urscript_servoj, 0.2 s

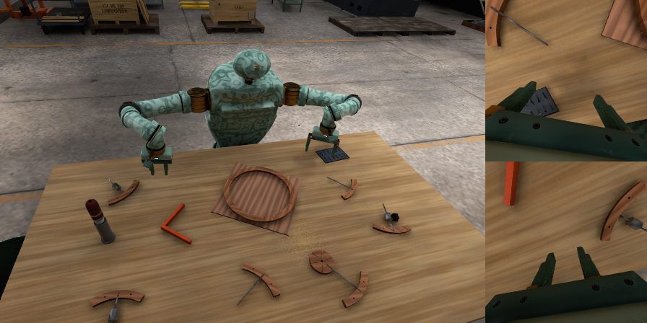R joints 114 79 -79 107 -139 139 -17, 480 -445 857, -9 -5 -99, -13 -99 6, 42. L joints 111 66 -75 124 -128 128 -17, 471 291 856, 0 0 -100, -50 -87 0, 110. Torso joints 116. Base. Camera 1309 -351 1631, -71 22 -66, 24 97 6
servoj([1.9842, 1.3794, -1.3816, 1.8676, -2.4229, 2.4190, -0.2953]) # right
rq_move(157) # right
servoj([1.9371, 1.1550, -1.3007, 2.1701, -2.2258, 2.2404, -0.2932]) # left
rq_move(0) # left
set_torso([0.116])
set_base([0.000, 0.000, 0.0000])

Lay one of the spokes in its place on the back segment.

servoj([2.0044, 1.4004, -1.4121, 1.7298, -2.5285, 2.4791, -0.3027]) # right
